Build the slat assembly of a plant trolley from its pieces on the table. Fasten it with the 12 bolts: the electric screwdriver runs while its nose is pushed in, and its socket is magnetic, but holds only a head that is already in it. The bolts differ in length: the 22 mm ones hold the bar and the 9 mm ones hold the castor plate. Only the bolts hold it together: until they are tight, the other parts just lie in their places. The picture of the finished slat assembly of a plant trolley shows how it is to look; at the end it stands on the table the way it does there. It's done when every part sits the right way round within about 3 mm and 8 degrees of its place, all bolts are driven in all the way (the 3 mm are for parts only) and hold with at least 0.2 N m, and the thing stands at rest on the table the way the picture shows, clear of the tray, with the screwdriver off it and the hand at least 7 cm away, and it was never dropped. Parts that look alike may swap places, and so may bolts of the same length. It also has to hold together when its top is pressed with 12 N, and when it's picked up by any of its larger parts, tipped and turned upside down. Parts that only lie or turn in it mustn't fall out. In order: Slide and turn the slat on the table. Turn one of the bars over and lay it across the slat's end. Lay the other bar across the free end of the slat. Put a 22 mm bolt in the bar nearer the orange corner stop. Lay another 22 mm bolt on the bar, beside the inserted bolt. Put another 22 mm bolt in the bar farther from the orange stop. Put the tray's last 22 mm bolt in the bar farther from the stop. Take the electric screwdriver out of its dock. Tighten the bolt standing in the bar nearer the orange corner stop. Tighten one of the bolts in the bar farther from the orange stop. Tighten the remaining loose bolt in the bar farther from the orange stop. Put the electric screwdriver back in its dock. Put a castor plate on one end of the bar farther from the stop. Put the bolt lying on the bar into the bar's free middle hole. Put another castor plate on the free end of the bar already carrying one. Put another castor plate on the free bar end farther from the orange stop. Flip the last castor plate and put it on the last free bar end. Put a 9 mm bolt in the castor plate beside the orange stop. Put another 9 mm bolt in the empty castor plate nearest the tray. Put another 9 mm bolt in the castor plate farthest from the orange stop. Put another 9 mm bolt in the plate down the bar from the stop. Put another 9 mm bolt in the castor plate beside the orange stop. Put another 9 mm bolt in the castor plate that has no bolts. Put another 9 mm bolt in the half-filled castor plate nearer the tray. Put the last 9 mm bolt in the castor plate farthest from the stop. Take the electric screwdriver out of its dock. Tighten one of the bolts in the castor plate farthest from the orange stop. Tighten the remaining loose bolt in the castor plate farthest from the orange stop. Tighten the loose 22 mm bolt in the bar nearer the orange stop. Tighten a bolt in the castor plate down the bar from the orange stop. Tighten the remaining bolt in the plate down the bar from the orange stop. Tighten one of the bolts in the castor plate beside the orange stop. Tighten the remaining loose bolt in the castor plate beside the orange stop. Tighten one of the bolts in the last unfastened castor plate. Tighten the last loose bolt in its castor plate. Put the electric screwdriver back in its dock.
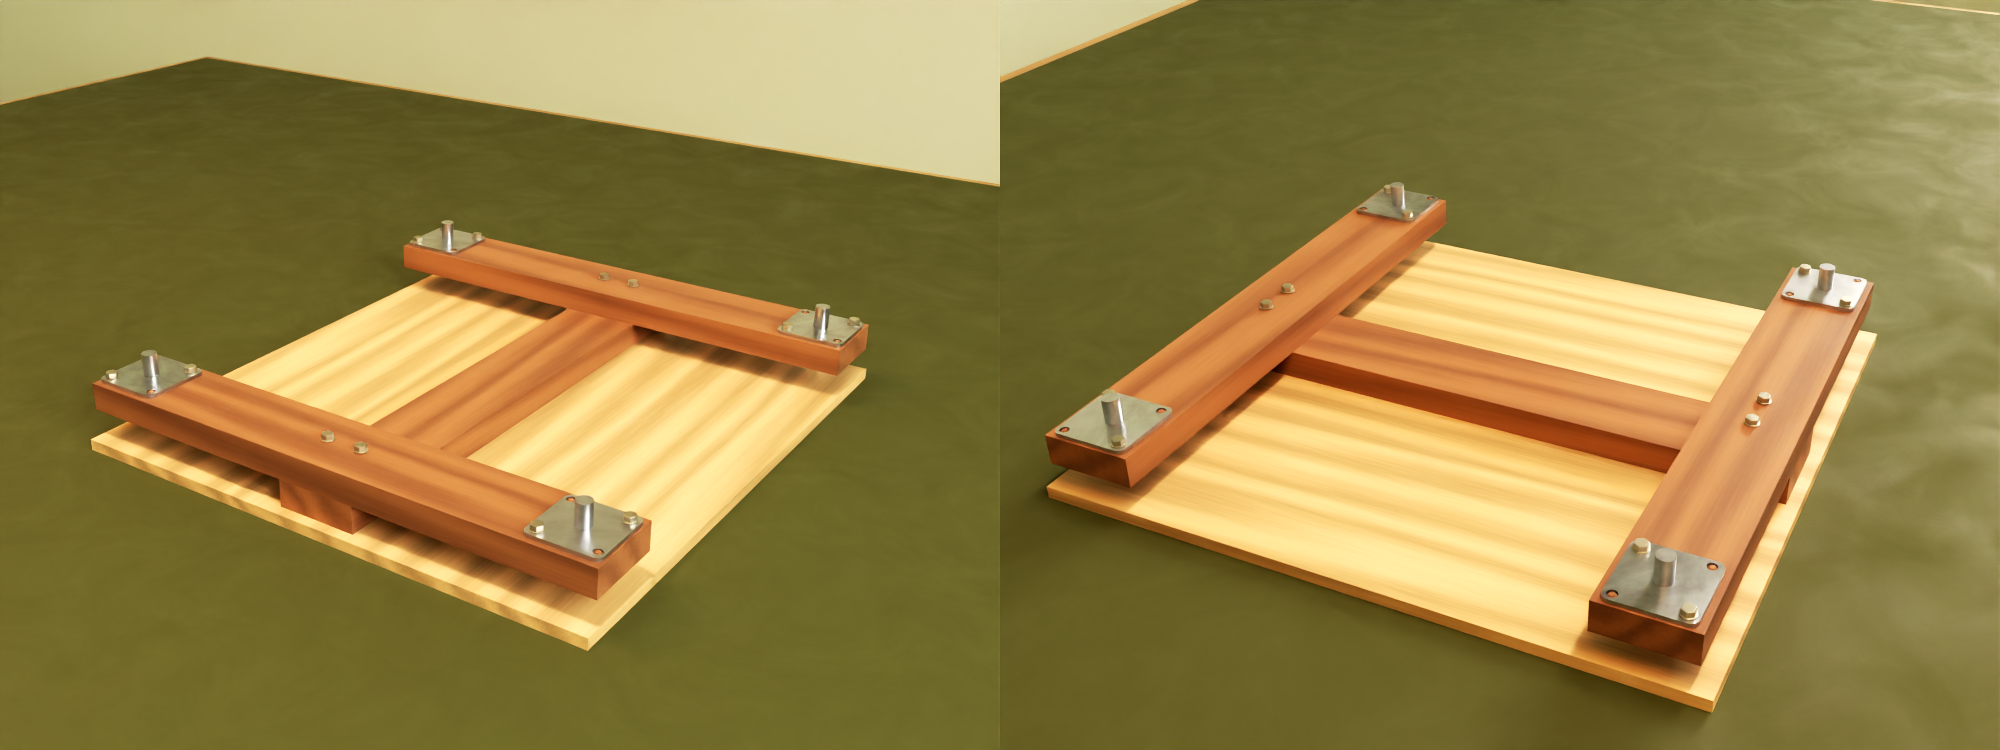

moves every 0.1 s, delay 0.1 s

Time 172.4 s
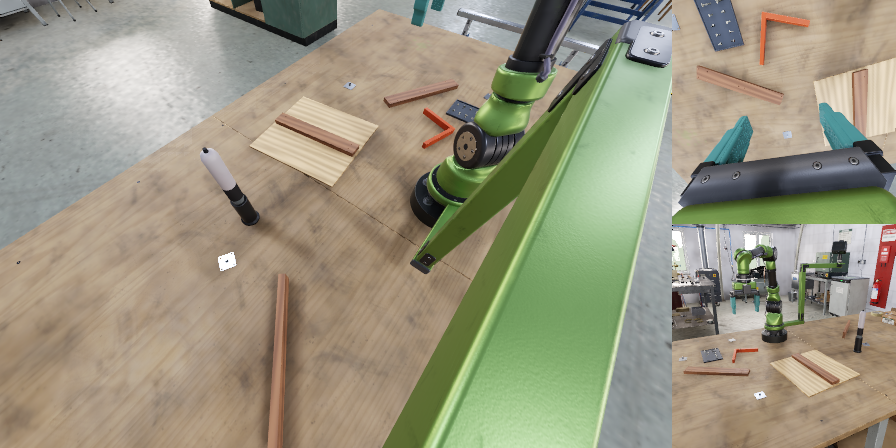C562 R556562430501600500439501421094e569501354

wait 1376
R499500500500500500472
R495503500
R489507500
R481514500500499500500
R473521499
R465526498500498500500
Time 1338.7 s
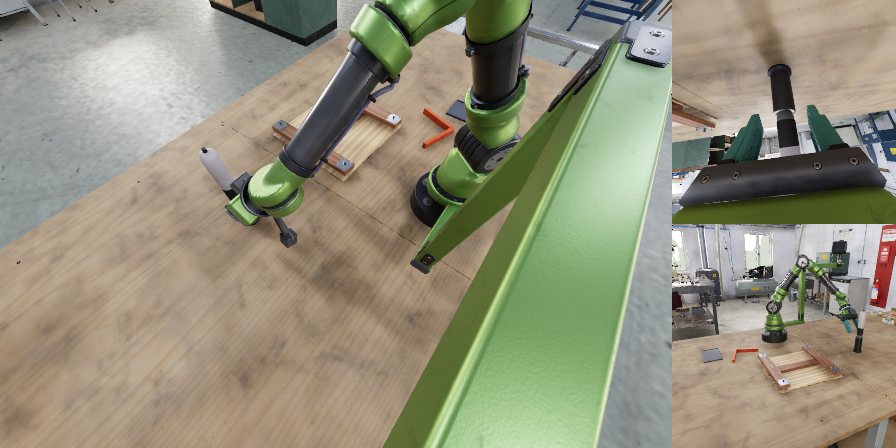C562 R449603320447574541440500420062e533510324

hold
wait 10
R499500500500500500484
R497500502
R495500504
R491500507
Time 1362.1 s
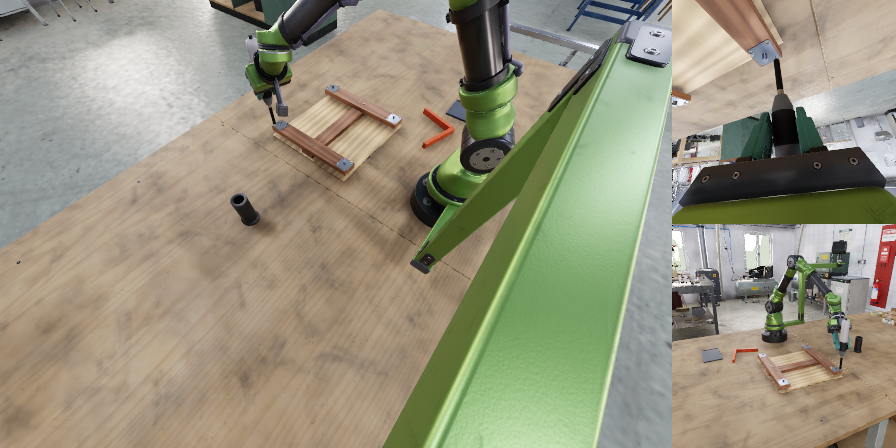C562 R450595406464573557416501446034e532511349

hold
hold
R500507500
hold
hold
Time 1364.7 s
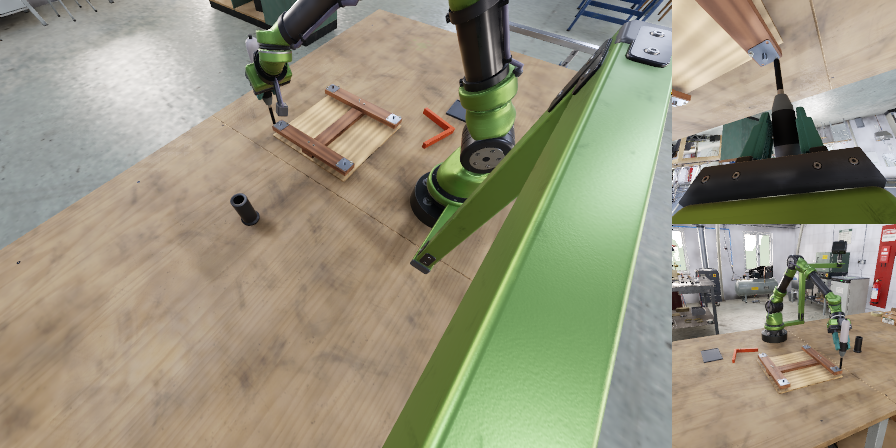C562 R450595406464573557416500446034e532511350

hold
R500508500
hold
hold
hold
hold
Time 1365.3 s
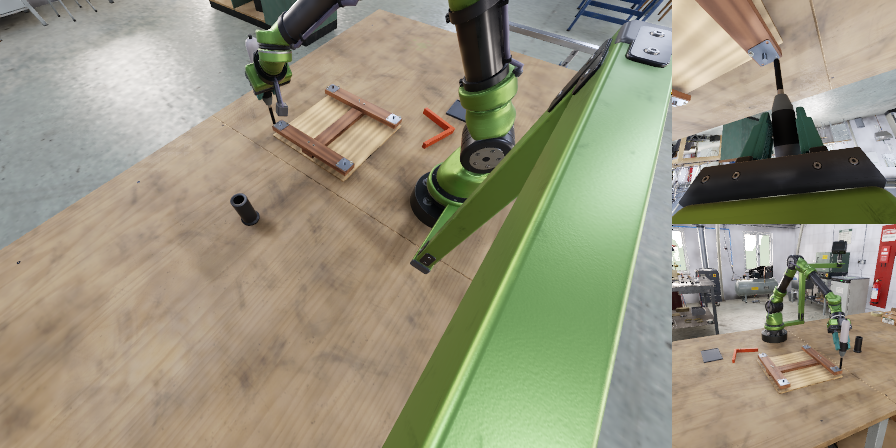C562 R450595407464574557416501446034e532511350

hold
hold
hold
hold
hold
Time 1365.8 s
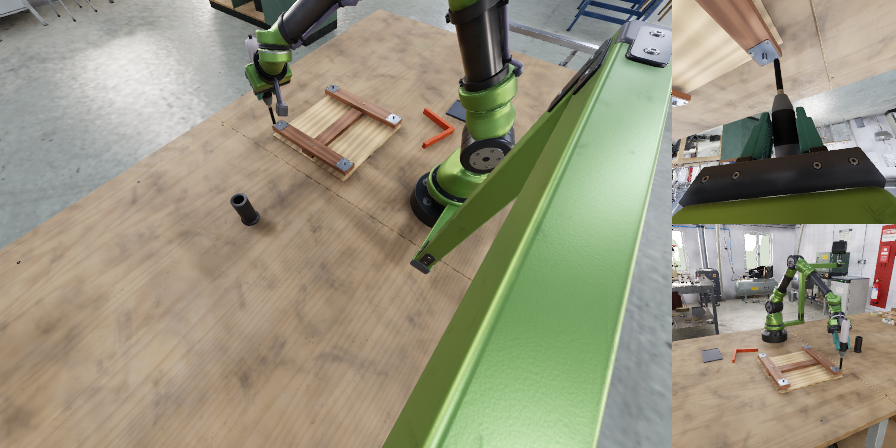C562 R450595407464574557416501446034e532511350

hold
hold
hold
R501507500
R501507500499501500490
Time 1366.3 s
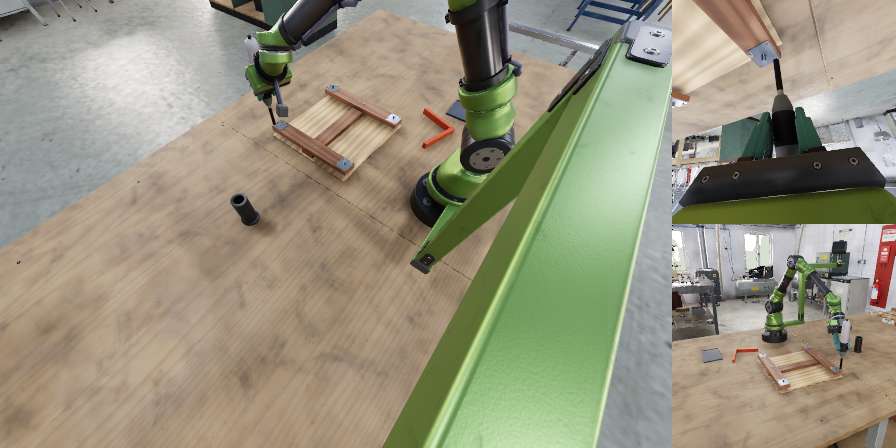C562 R450596406463574557416500445032e532511350

R501506501500500499490
R501506500500500499490
hold
hold
hold
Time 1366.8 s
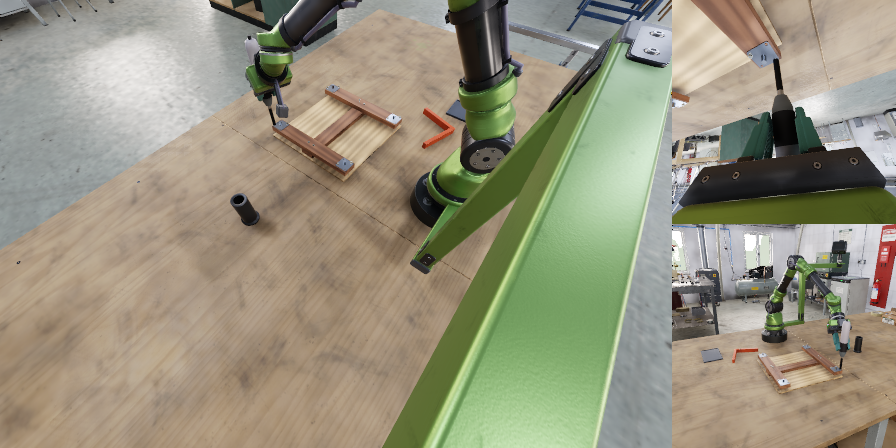C562 R450596406463573557416500445032e532511349

hold
R501506500
hold
hold
hold
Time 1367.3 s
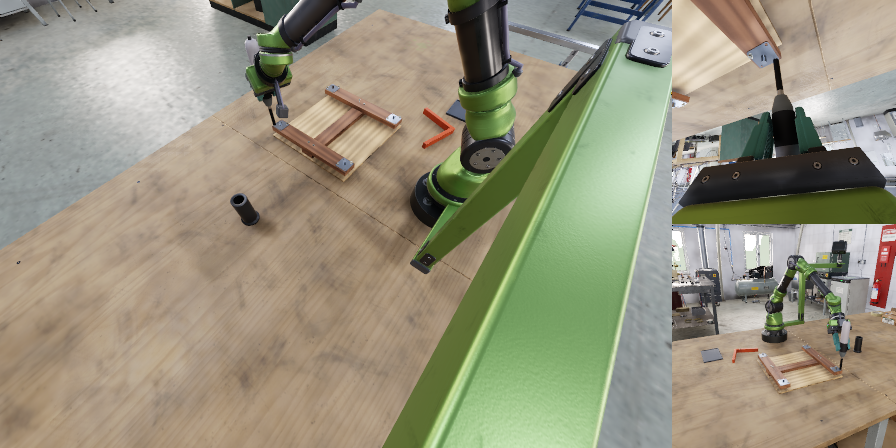C562 R450596406463573557416500446032e532511349

hold
hold
hold
hold
hold
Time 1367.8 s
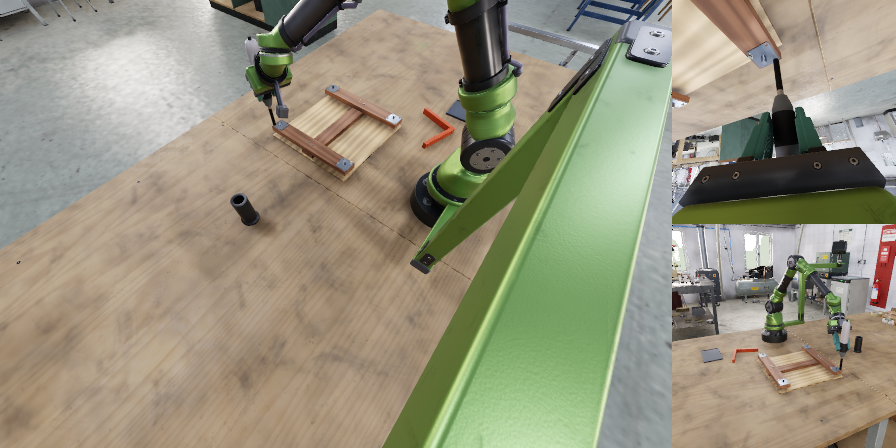C562 R450596406463573557416500446032e532511349

hold
hold
hold
hold
hold
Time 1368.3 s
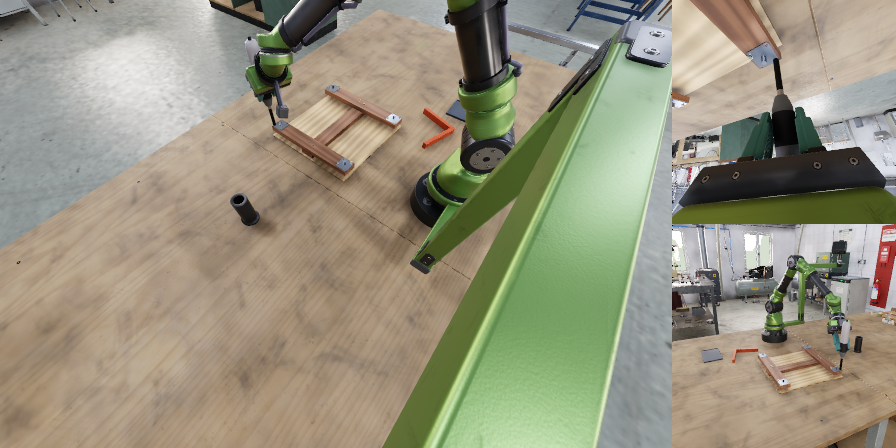C562 R450596406463573557416500445032e532511349

R501506500
hold
R501506500
hold
R501506501
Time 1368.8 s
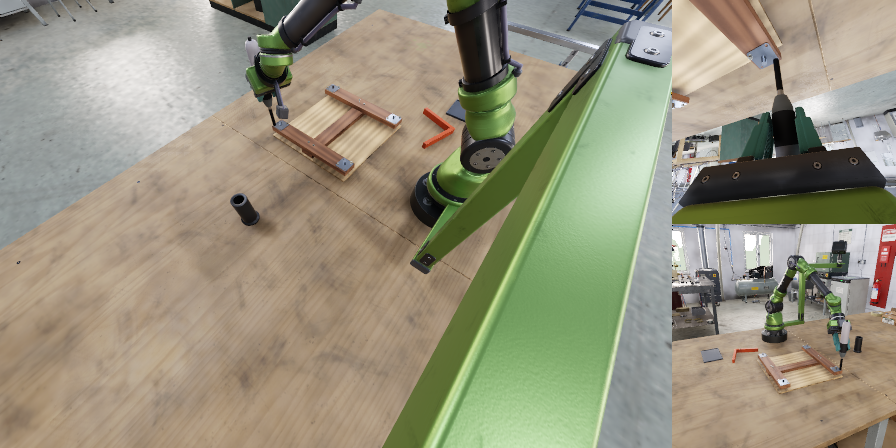C562 R450596406463573557416500446032e531511349

hold
R502506501
hold
hold
hold
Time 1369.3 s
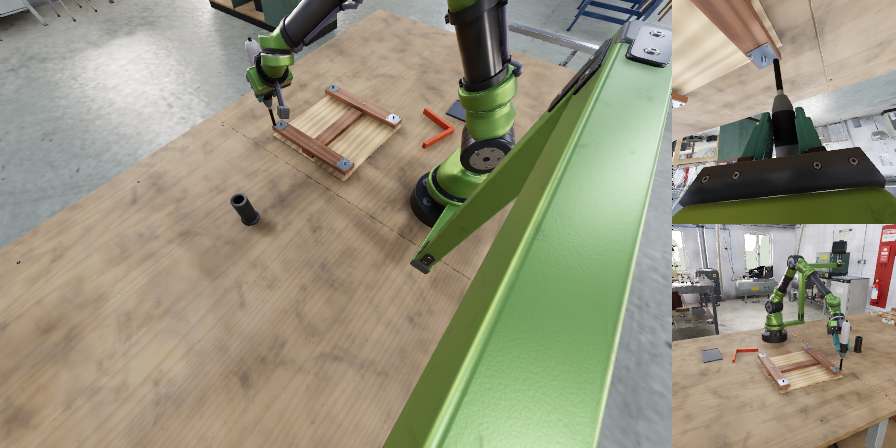C562 R450596406462573557417500444032e532511349

hold
hold
hold
hold
hold
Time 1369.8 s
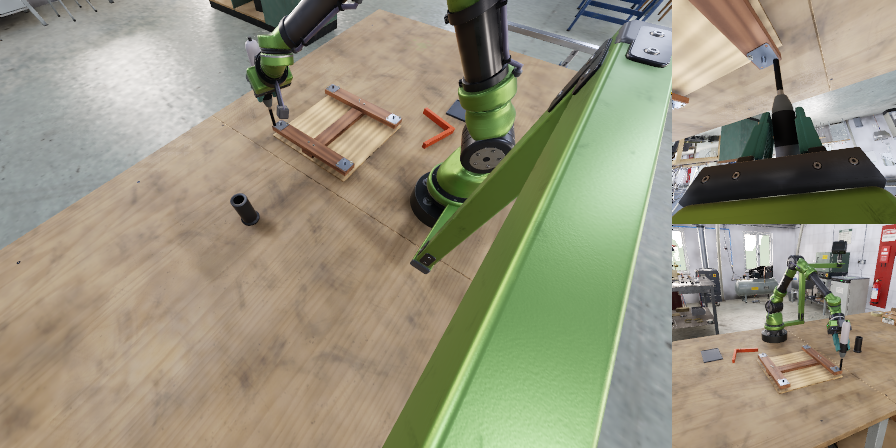C562 R450596406463573557416500445032e532511349

hold
hold
hold
hold
hold
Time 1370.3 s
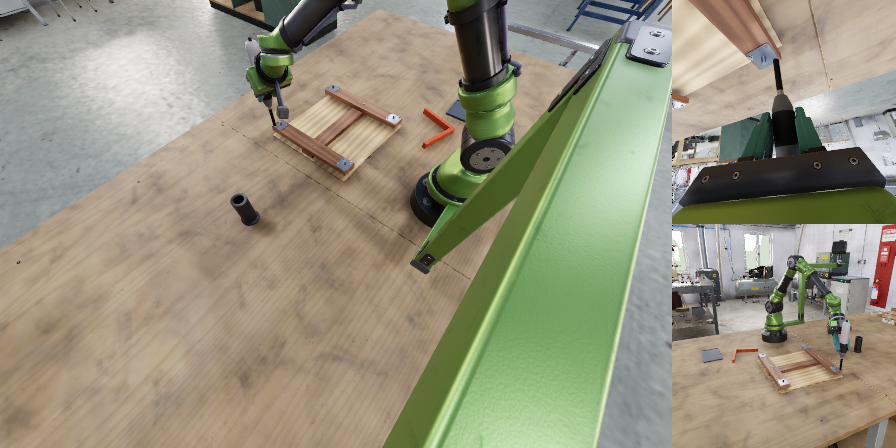C562 R450596406463573557416500445032e531511349

hold
hold
hold
hold
hold
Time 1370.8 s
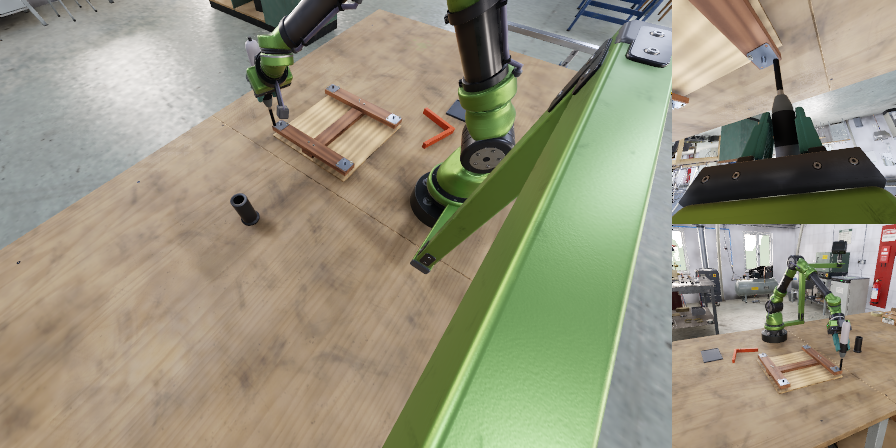C562 R450596406463573557416500445032e531511349

hold
hold
hold
hold
hold
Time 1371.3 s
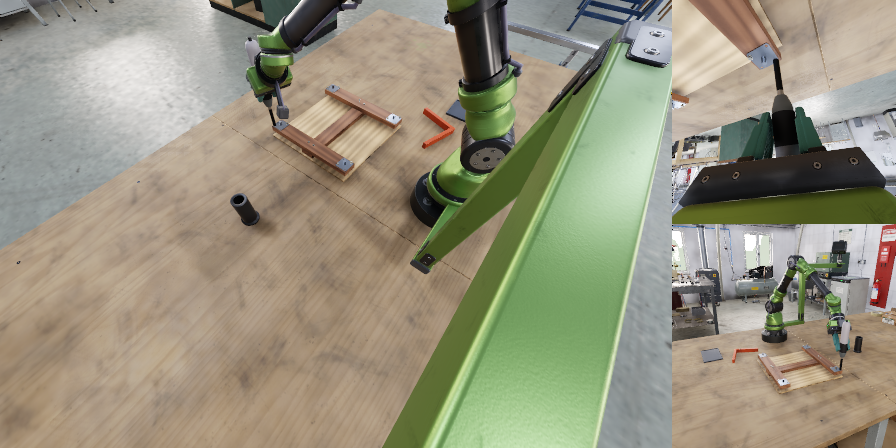C562 R450596406463573557416500445032e531511349

hold
hold
hold
hold
hold
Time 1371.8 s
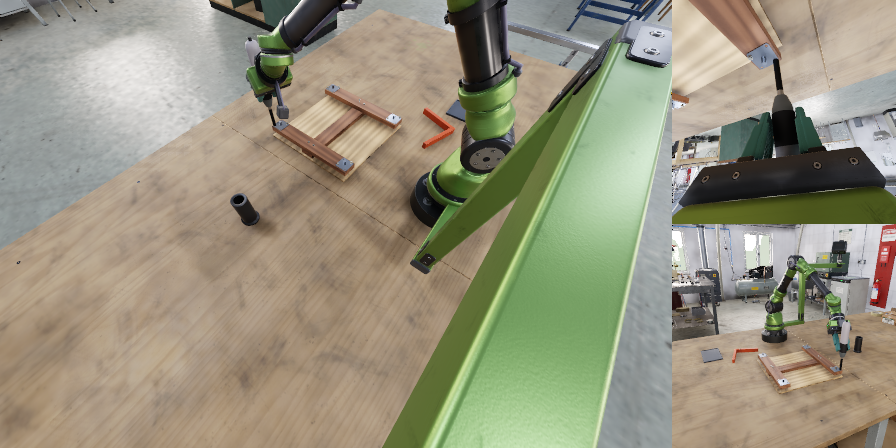C562 R450596406463573557416500445032e531511349

hold
hold
hold
hold
hold
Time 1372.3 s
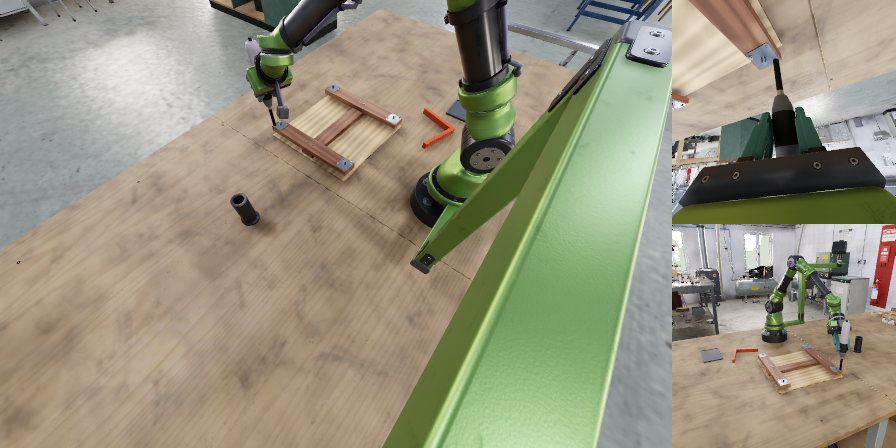C562 R450596406463573557416500445032e531511349

hold
hold
hold
hold
hold
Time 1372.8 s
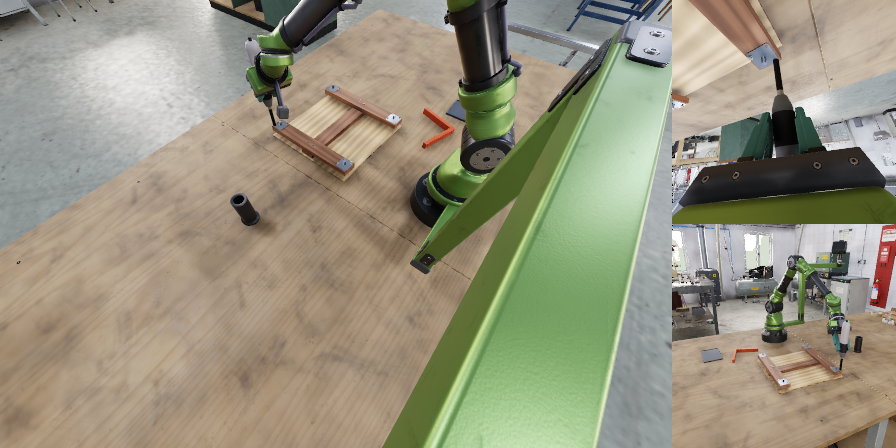C562 R450596406463573557416500445032e531511349

hold
hold
hold
hold
hold
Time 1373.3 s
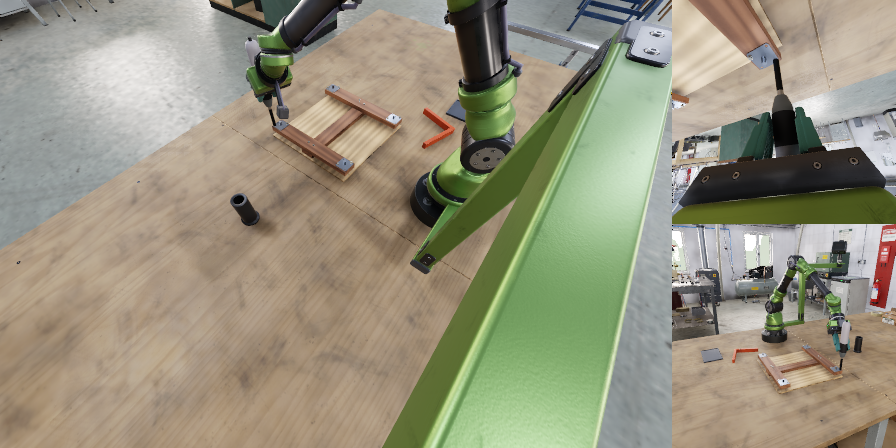C562 R450596406463573557416500445032e531511349

hold
hold
hold
hold
hold
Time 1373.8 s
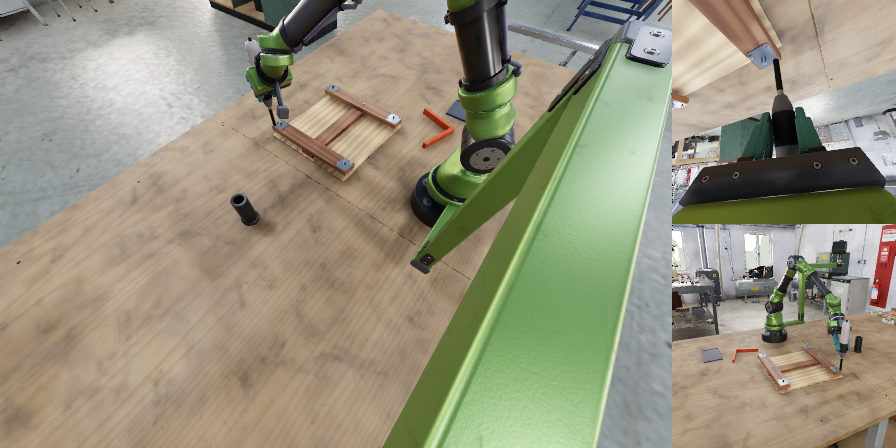C562 R450596406463573557416500445032e531511349

hold
hold
hold
hold
hold
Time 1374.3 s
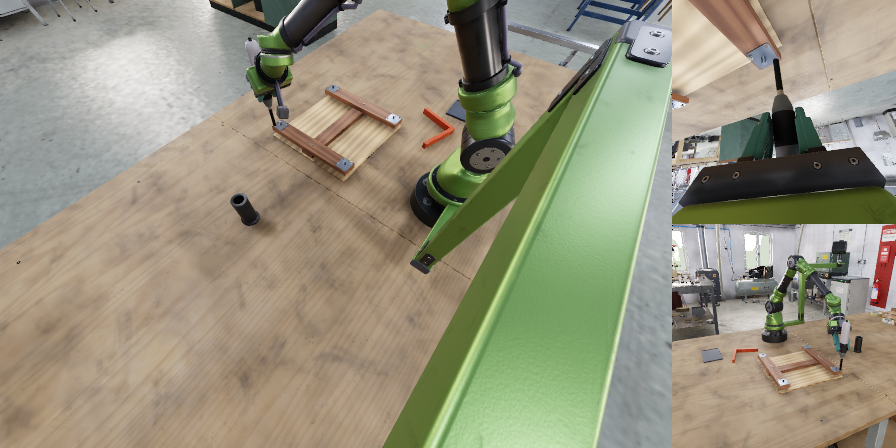C562 R450596406463573557416500445032e531511349

hold
hold
R501504501
R501502501
R501501502498501498500
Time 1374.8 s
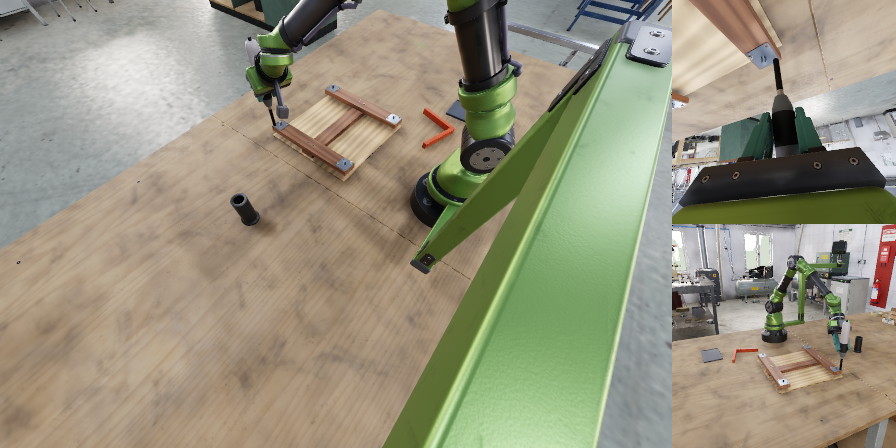C562 R450596406463573557416500445032e532511349

R500501504496501497500
R498502506493500495500
R496503509491500493500
R495504511489501492500
R495504512488501492500
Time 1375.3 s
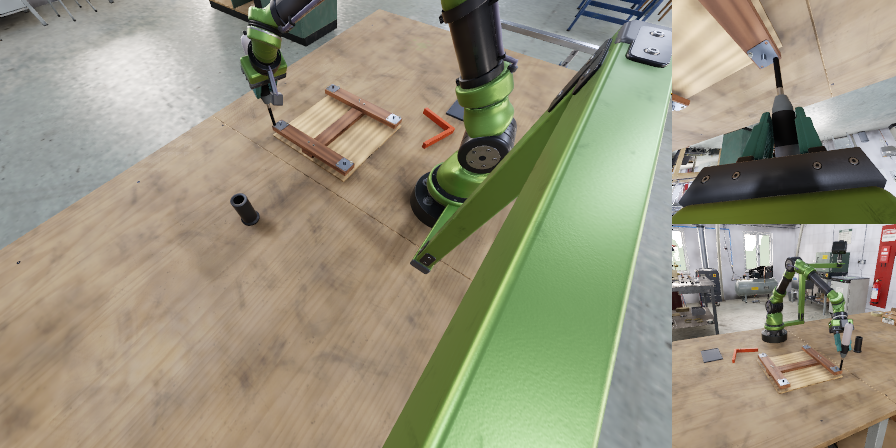C562 R448596409470583547416500446032e531513356

R495505512488500492500
R495506512489500492500
R495506511490500492500
R496506510490500493500
R497506509491499494500
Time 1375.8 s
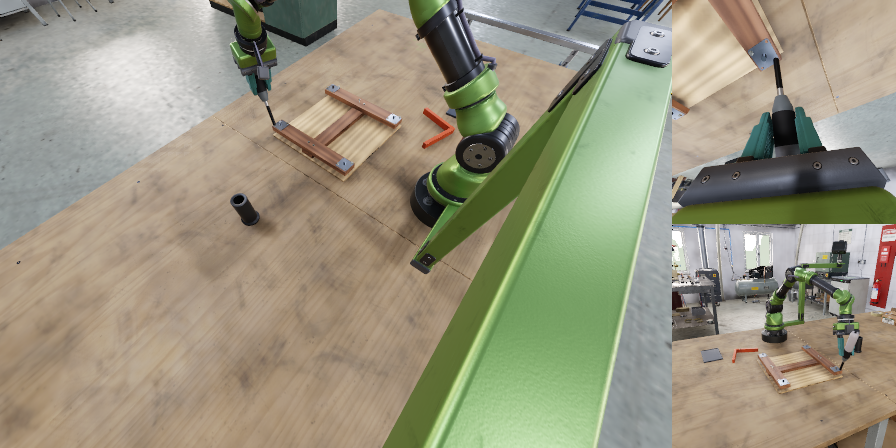C562 R445598415483595526416500446032e525524369

R498505508493499494500
R500501505496500496500
R502495502500501498500
R506486500504502499500
R509478496507504501500
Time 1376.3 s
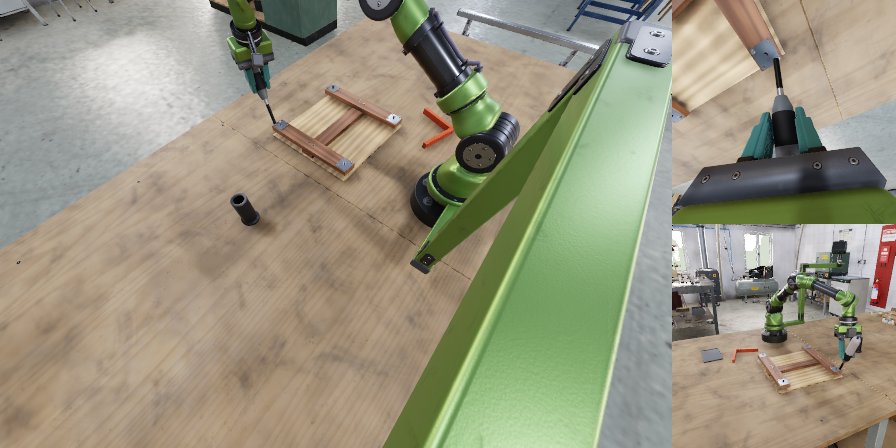C562 R444598417489598518415500447032e520533373

R513474493512508503500
R518474490517511505500e524463472
R522482488520513507500
R524492486521514508500
R522502487519513508500
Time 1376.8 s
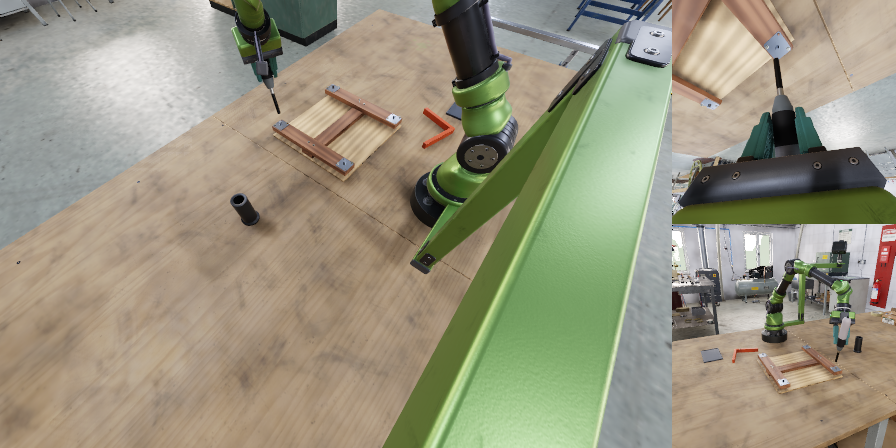C562 R453587412487587547407505465032e530516361

R517509489515510508500
R512511493510506505500
R507508496505503503500
R503504498502502502500
R501501499
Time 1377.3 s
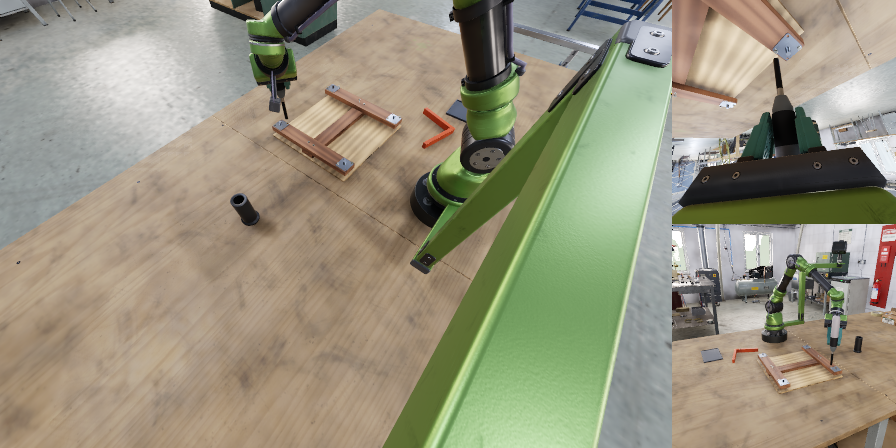C562 R460591408485574566403501477032e533510349

hold
hold
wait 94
R500500499
R500502498
R499504497
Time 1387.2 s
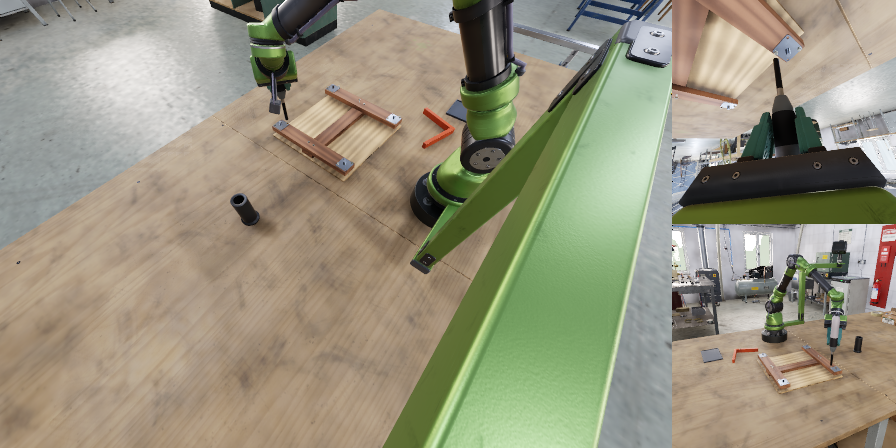C562 R461592407485574566403500478032e533510349

R499504498
R500503499
R500503499
R500503499
R500502499
